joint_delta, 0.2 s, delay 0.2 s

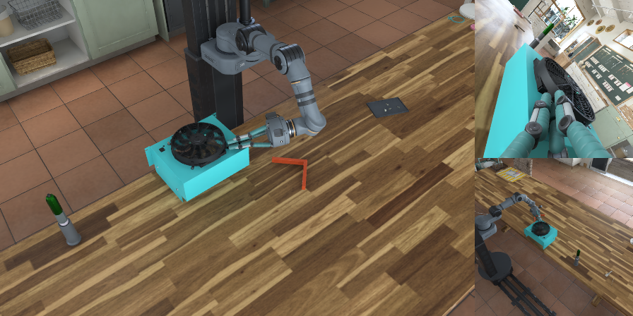R joints 6 5 69 73 -113 115 -164, 532 -366 153, -43 -90 -11, -5 -10 99, 8. Torso joints 662. Base. Camera 1419 -972 1205, -56 40 -72, 61 79 -4

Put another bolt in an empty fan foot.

R500500504498500500501498 B500500500
